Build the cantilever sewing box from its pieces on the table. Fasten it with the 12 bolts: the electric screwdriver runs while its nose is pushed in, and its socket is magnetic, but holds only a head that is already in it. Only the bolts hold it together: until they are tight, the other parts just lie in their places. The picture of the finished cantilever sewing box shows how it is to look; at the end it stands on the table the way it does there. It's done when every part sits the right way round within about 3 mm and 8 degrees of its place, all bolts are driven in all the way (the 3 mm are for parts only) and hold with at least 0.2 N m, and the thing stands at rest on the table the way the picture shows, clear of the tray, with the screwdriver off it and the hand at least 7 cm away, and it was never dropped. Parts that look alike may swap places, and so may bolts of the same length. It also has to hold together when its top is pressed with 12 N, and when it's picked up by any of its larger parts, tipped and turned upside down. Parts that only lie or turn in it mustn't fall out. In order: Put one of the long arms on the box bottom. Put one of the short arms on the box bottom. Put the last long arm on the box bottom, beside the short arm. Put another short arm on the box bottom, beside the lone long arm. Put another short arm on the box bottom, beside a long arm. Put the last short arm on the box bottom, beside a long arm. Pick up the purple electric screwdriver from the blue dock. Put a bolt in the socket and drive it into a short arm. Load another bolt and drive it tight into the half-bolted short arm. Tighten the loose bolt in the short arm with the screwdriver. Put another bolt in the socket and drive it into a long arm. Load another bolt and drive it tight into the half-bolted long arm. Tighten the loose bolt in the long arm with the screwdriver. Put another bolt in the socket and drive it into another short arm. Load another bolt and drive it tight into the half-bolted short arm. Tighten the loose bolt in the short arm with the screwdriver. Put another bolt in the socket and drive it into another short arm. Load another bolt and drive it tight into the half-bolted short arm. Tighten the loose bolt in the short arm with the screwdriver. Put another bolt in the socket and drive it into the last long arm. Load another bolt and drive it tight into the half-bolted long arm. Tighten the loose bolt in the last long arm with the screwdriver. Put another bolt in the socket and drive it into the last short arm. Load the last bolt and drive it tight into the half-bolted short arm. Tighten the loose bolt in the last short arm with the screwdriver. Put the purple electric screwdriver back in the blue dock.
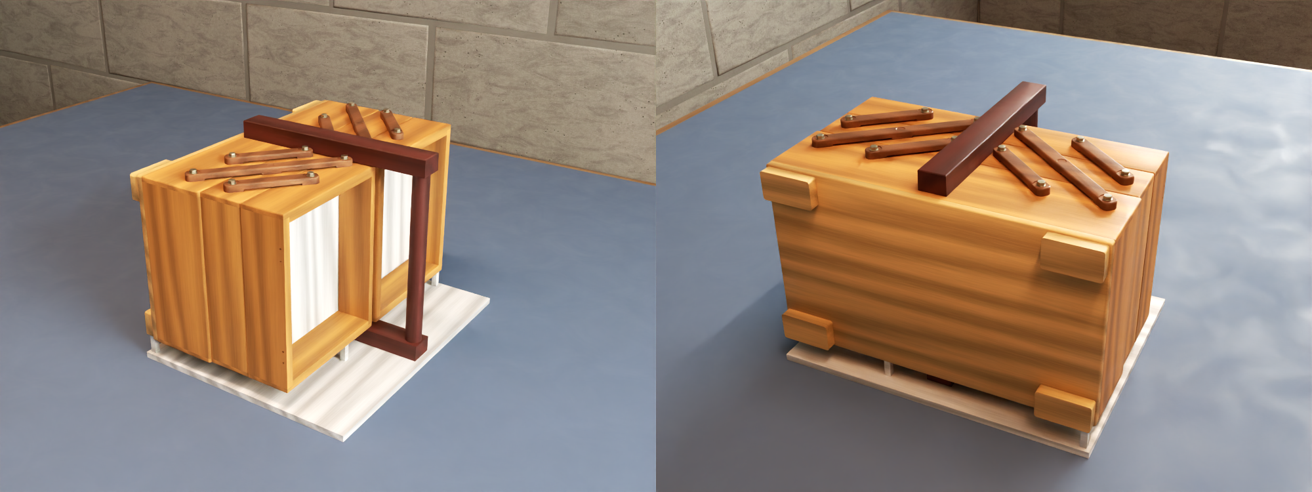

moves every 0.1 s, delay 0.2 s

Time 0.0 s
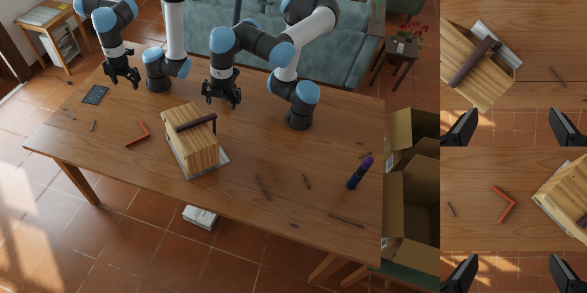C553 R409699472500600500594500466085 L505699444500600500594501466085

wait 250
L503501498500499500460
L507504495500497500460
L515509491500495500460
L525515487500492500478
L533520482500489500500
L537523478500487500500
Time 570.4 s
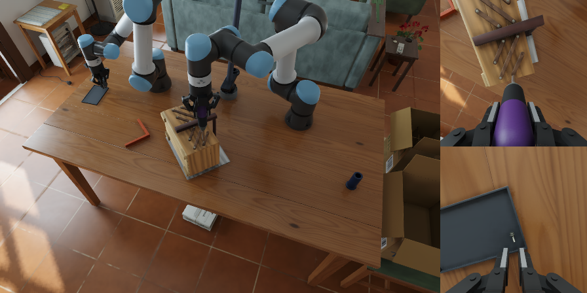C553 R337784571500600501552499585012 L487698434500600500598500518035

L500504500
L500504500
L500504500
L500503500
L500502500
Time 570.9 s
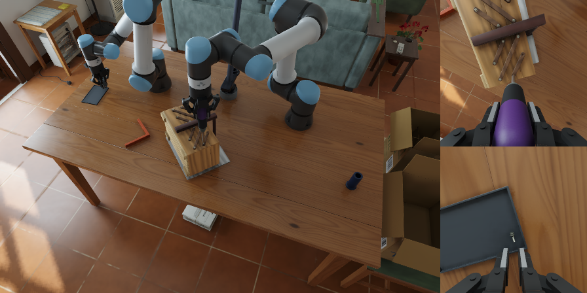C553 R337784571500600501552499585012 L487701434500600500598500518035

L500502500
L501502500
L501502500
L500502500
L500503500
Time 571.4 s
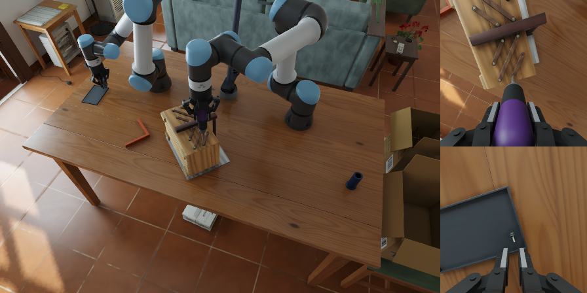C553 R337784571500600501552499585012 L487703434500600500598500518035

L500499500
hold
hold
hold
hold
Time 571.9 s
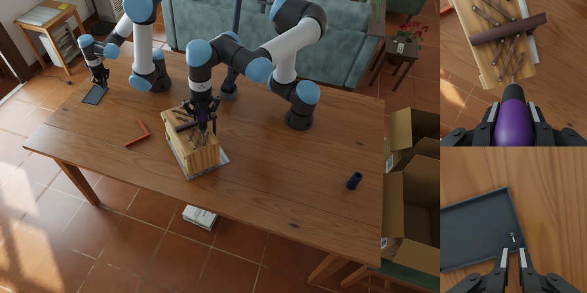C553 R337784571500600501552499585012 L487703434500600500598500518035

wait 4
L500501500
L500503500
L500504500
L500505500
hold
hold
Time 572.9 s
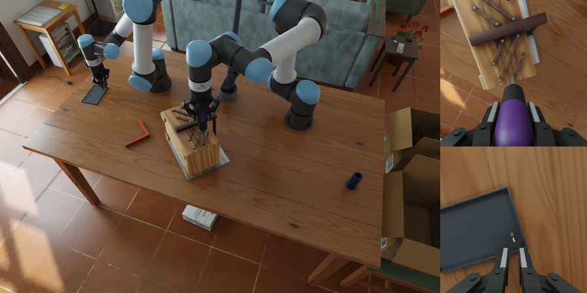C553 R337784571500600501552499585012 L487704434500600500598500518035

hold
hold
hold
hold
hold
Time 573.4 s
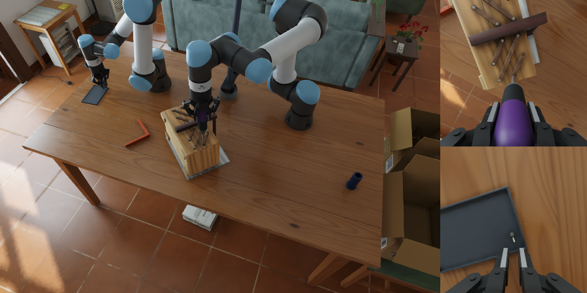C553 R337784571500600501552499585012 L487704434500600500598500518035

hold
hold
hold
hold
hold
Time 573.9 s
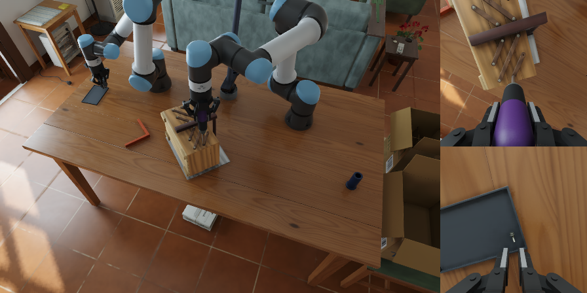C553 R337784571500600501552499585012 L487704434500600500598500518035

hold
hold
hold
hold
L500503500
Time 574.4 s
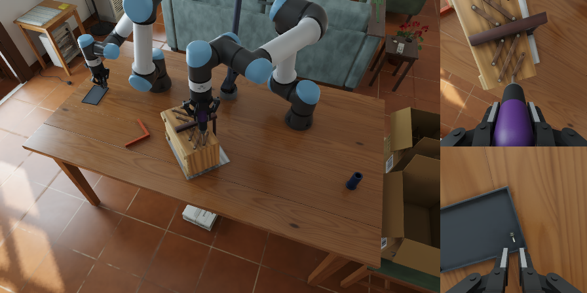C553 R337784571500600501552499585012 L487704434500600500598500518035

L500504500
hold
hold
hold
hold
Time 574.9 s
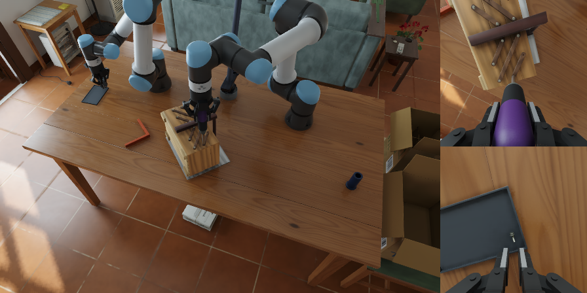C553 R337784571500600501552499585012 L487705434500600500598500518035

hold
hold
hold
hold
hold
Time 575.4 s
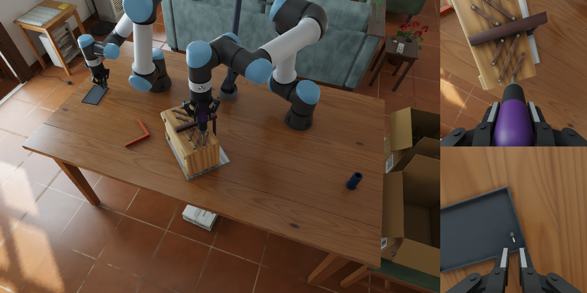C553 R337784571500600501552499585012 L487705434500600500598500518035

hold
hold
hold
hold
R499501500
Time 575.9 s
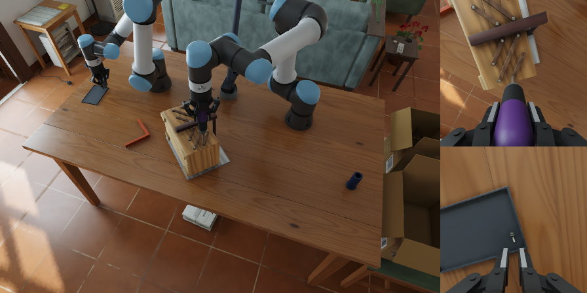C553 R337784571500600501552499585012 L487705434500600500598500518035

R498501501
R497502501
R496502501
R496503502
R497503502499500500500
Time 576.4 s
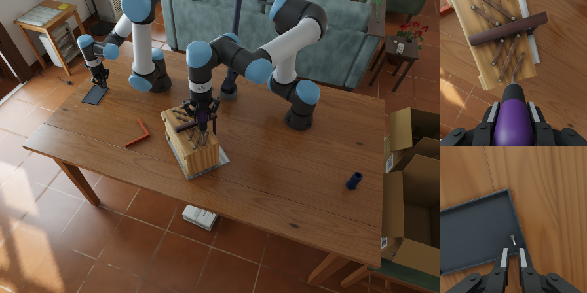C553 R336785571500600501552499585012 L487705434500600500598500518035

R497503502
R496502501
R497503501
R499504501
R500504500
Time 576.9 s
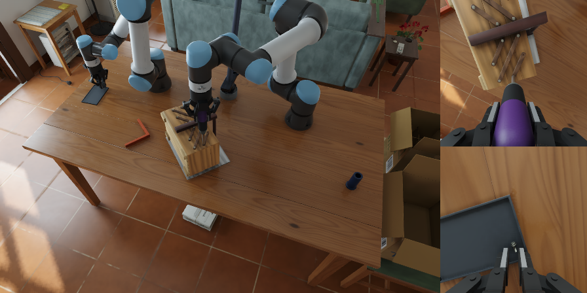C553 R334786572500600500552500585012 L487705434500600500598500518035

R500504500
R500504500
R500504500500500500495
hold
R500500500 L500499500
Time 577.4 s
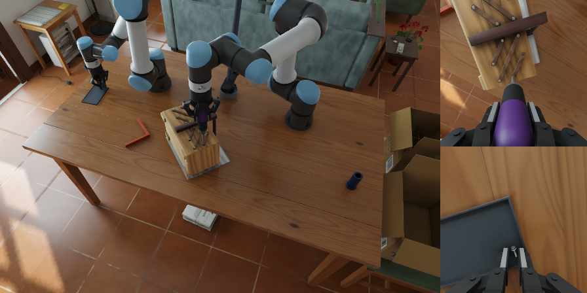C553 R334788572500600500552500585012 L487705434500600500598500518035

hold
hold
hold
hold
R499501499
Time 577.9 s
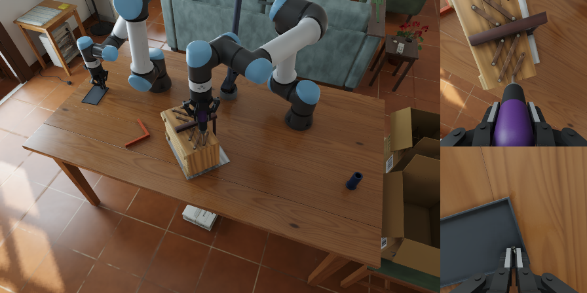C553 R334788572500600500552500585004 L487704434500600500598500518035

R498501498
R497501497
R497501497
R497502497
R497502497
hold
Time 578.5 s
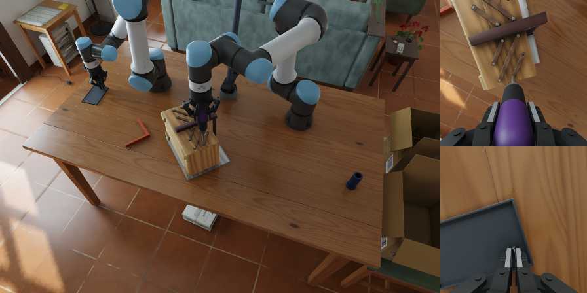C553 R333788571500600500552500585003 L487704434500600500598500518035

hold
R500501499500500500504
R500500499
R502498499
R504496498
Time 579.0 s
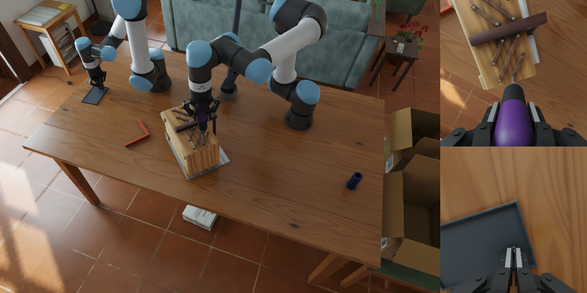C553 R332788570500600501552499585010 L487704434500600500598500518035

R504495497
R504495497
R504497498
hold
R500499500
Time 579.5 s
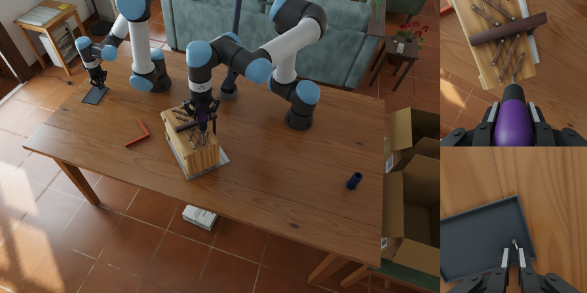C553 R333786569500600501552500585010 L487704434500600500598500518035

hold
hold
hold
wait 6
R500500500500500500505
R499501501500499500500
